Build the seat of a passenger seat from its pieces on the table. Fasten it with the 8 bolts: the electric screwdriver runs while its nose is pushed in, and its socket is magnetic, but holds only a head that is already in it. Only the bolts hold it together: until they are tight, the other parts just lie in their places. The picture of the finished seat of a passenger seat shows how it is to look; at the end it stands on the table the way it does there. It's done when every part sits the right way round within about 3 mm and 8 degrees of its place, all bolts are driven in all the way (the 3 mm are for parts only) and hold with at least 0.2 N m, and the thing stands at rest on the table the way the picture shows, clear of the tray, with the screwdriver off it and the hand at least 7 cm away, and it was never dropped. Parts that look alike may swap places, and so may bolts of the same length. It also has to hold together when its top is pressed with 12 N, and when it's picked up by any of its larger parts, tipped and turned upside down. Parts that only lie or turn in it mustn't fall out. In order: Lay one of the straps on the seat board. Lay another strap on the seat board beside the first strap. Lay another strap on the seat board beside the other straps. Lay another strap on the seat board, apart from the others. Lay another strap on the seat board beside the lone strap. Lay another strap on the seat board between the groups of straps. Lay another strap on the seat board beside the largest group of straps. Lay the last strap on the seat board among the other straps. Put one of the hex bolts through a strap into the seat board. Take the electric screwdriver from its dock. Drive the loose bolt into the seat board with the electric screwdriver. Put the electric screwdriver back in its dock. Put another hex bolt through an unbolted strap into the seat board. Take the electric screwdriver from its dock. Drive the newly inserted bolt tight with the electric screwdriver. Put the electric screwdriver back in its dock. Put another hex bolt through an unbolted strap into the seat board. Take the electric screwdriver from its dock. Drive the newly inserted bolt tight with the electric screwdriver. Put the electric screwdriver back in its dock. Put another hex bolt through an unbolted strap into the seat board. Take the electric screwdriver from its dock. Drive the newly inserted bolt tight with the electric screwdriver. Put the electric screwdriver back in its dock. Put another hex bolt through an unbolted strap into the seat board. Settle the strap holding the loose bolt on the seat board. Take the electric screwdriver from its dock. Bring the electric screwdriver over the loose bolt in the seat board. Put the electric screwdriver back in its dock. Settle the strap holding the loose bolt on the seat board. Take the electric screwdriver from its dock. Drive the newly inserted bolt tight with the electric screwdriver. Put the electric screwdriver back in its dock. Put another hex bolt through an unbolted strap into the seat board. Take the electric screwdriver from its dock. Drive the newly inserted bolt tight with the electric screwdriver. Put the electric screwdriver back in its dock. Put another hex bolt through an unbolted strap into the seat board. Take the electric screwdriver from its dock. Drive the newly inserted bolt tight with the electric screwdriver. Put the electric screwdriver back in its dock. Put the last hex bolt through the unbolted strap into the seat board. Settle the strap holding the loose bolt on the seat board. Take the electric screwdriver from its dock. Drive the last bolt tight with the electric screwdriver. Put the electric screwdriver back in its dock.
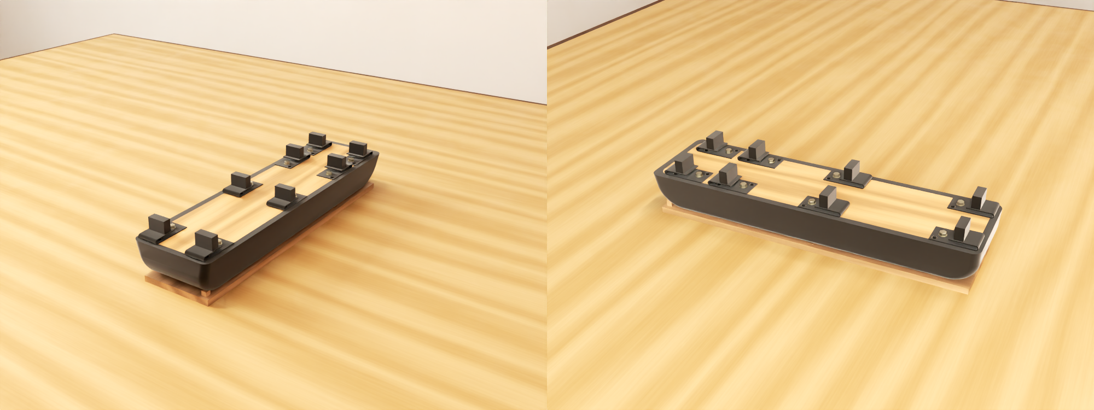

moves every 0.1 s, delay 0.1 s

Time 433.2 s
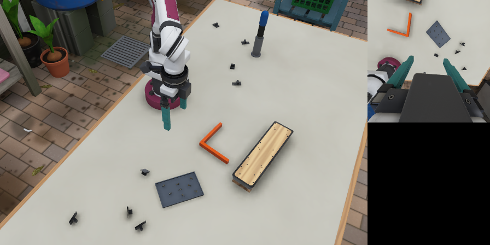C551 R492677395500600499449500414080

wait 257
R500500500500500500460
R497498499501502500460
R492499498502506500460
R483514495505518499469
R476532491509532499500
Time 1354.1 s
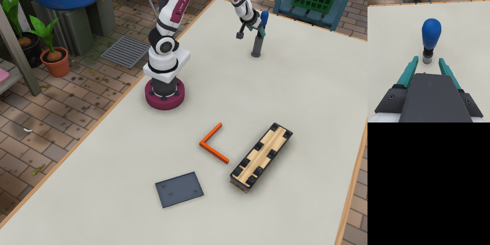C551 R584712547544576547573500431055

R519498454499511504500
R519501451500516505500
R517504449500518506500
R516506448500519506500
R514506448500520506500
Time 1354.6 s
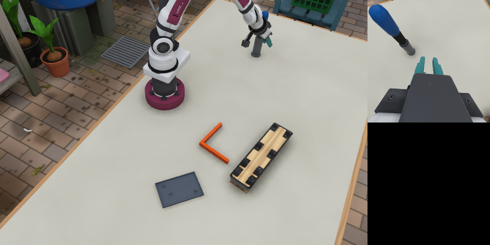C551 R592712521547580536553507416020

R511505448501521507500
R508504447501522507500
R505503447501522506500
R503504446501522506500
R501507446501522506500
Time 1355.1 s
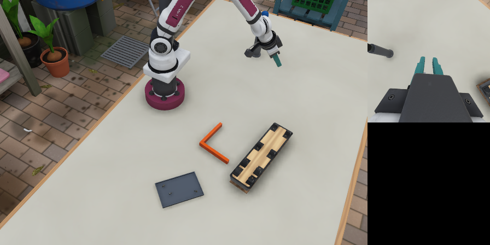C551 R596714492548585521516515402020

R499508448501523506500
R496508449502523506500
R494506449502523506500
R491506449502524506500
R488508449502524506500
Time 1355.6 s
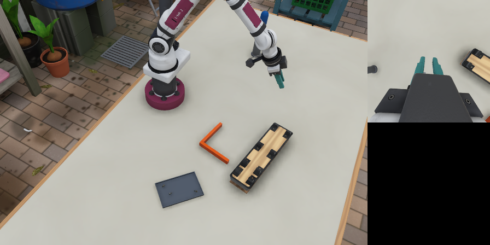C551 R594717465544590506473520406020

R486508448502523505500
R485507448503523505500
R483507449503524505500
R480506449503524505500
R476507452503524505500
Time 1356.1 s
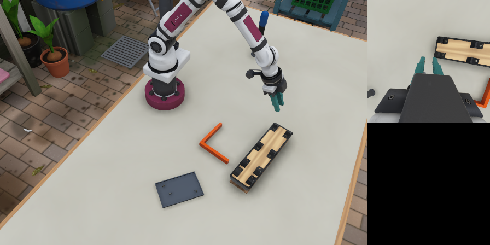C551 R585721437536593496435522427020

R474507455502524505500
R472508457503524505500
R469507457503524505500
R467507458503524505500
R465507459503524504500
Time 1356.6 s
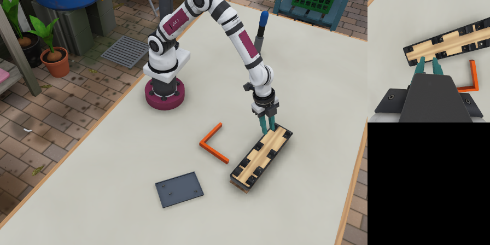C551 R570725414525596490409519464020

R463506460503524504500
R460506462503524504500
R458505465503523504500
R457506468503523504500
R456507470503523504500
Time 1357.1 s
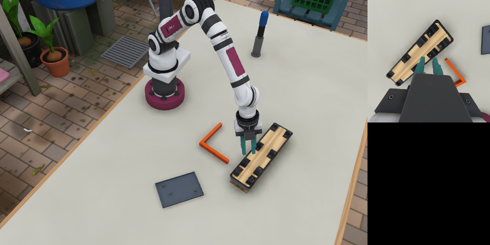C551 R546728393513599489402514512020

R456508473503523503500
R455509476504523503500
R455511478504523503500
R454513480503522503500
R452512481503521503500
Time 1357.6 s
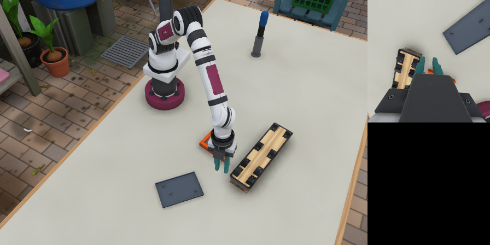C551 R525733382506600493413509549020

R450511482503521503500
R450512484503520503500
R450513485503518503500
R452515489503515503500
R457516493502512502500
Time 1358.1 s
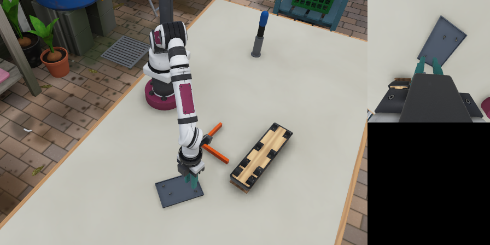C551 R496740373501600500437501578020

R467515496
R478513498499502501500
R489511499
R496507500500501501500
R498503500
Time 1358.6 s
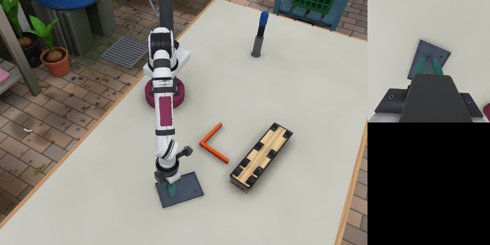C551 R486746372500600500442500582020

hold
R500501500
hold
hold
hold
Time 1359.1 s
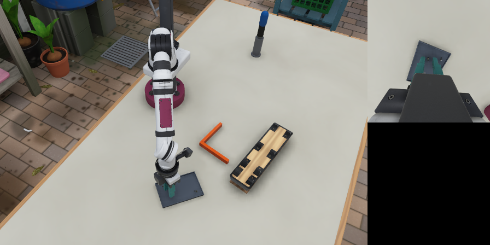C551 R485747372500600500443500582020

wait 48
R500500500500500500497
R500502500
R499505499500499500497
R500507499
R501507499500499500500
R501505499
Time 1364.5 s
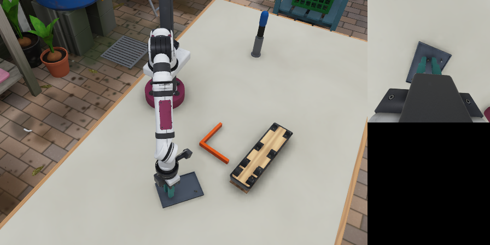C551 R485750372499600500442499581014

hold
hold
R500500500500500500497
hold
hold
R500500500500500500497
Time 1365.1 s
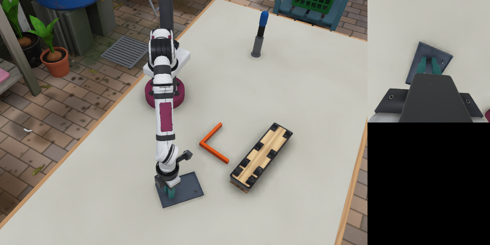C551 R486750372499600500441499581011

hold
R500500500500500500497
hold
hold
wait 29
R500497500
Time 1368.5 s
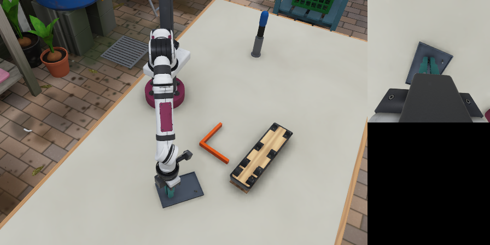C551 R486750372499600500441499581006

R500494500
R499488500500505500500
R499483500500512500500
R499486500500521500500
R499494501500531500500
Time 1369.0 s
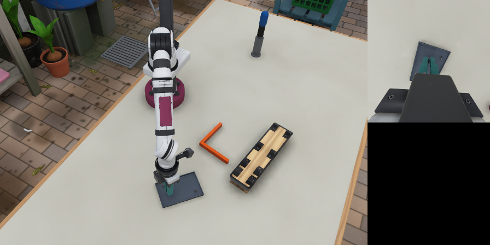C551 R485744372500600500457500590006

R500503501500535500500
R501512502500534500500
R501515502500526500500
R500512501500517500500
R499508500500509500500
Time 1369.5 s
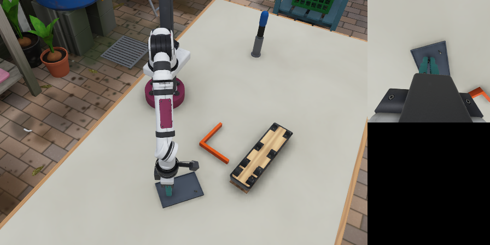C551 R486749373500600501509499600006

R500504500
R500502500
R500501500500500500506
hold
hold
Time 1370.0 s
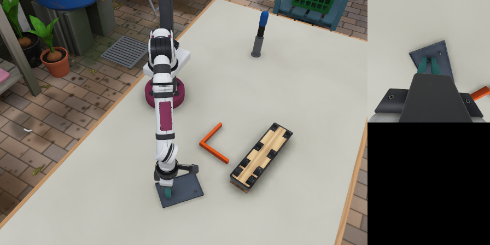C551 R485750373500600501512499599012

R500496500
R500490500
R499487500500500496500
R498487500499500490508
R499491500498500482500
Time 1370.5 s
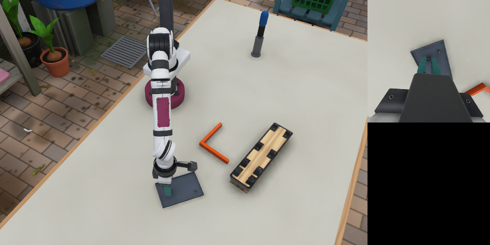C551 R485745373507600500512499599013

R499495500498500475500
R500499501497500470500
R501500500496500468500
R502502499496500467500
R502504499497500467500
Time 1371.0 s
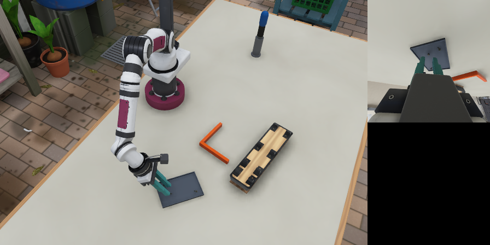C551 R485744373557582494512499599020

R502504499497500472500
R502504499497500478500
R502503500498500487500
hold
R501500500500501499500
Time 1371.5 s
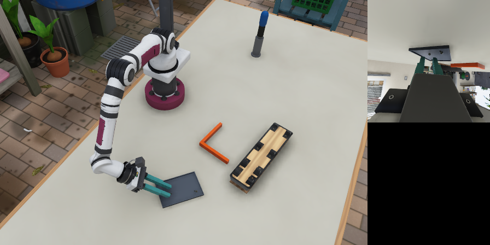C551 R486746372581558491511500599020

hold
hold
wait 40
R500500500500499500497
R500501500
R500503501500500500497
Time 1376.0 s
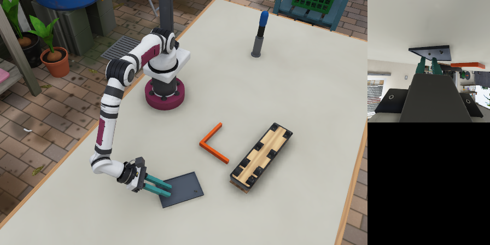C551 R486746372581558491511500599017

R501505501
R501506501500500500497
R500505501
R500503501
R500502500
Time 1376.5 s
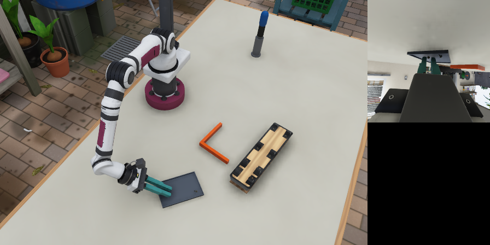C551 R487749373581558491511500599011

R500501500
hold
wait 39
R499500499
R499500498
hold
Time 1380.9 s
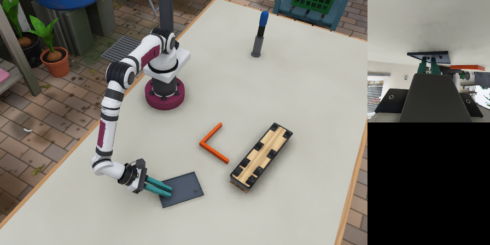C551 R486749372581558491511500599011

hold
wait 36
R500500500500500500497
hold
hold
R500500500500500500497
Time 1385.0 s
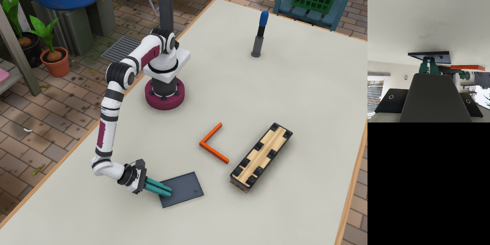C551 R486749372581558491511500599006

hold
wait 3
R500500500500500500508
hold
hold
R500500500500500500508
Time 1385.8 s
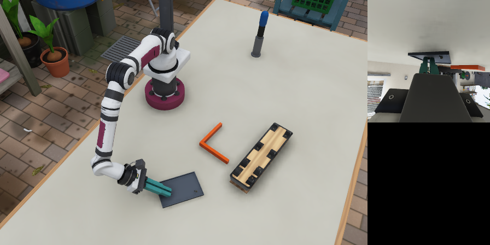C551 R486749372581558491511500599005

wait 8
R500499500500500500505
R501493500
R506487500500499501500
R520481502498496507500
R534478504497492513500
R541480505495488518500
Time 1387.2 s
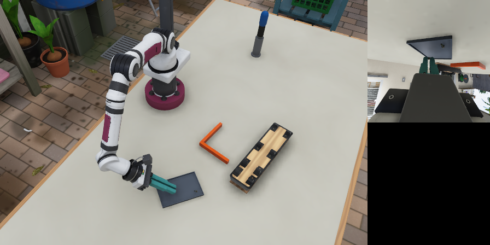C551 R497740373572569495503504600005

R543484506494485522500
R543485506493484524500
R544484506491483524500
R543486506491483524500
R541489506491482524500
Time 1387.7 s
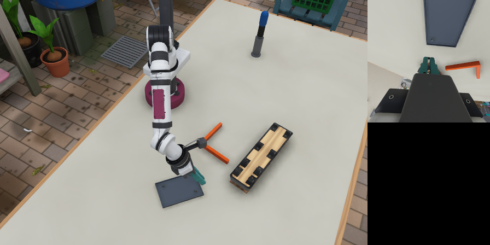C551 R518733376538592500471512595005

R542491506490482524500
R544493507490482524500
R545495507489482523500
R544498507489482523500
R543502506489483521500
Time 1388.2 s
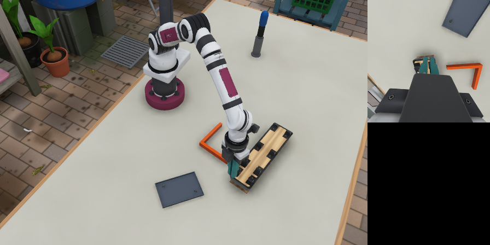C551 R542730379495599487436507577005

R539506505490486518500
R529512504493491512500
R520515503497495506500
R511513501
R504509500500499500500
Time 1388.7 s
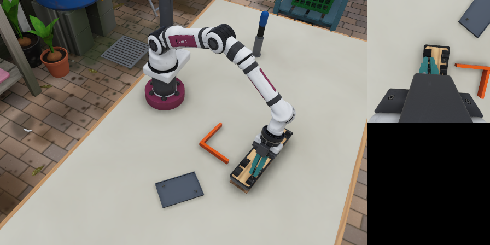C551 R557735381478594475425499566005

R501505500
hold
hold
hold
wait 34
R500502501
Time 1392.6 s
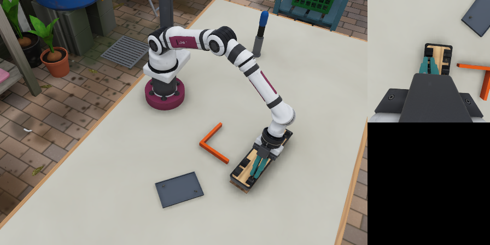C551 R557737381478594475424499565005

R501504502
R501504501
R500503501
R500502500
R501502500
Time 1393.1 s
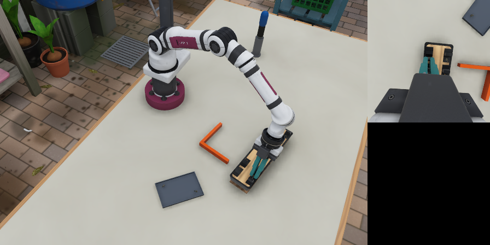C551 R557738382478594475424499565005

R501502501
R501501501
R501502501
R500503501500500500500
hold
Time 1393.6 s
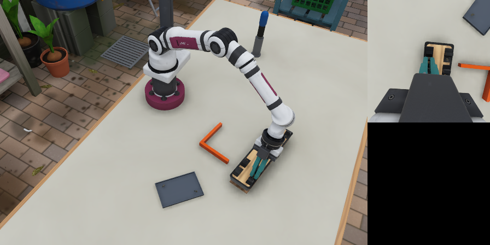C551 R557739382478594475424499565005

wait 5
R500501500
hold
hold
hold
hold
R499502500
R499502499
hold
R499501499
R499501499
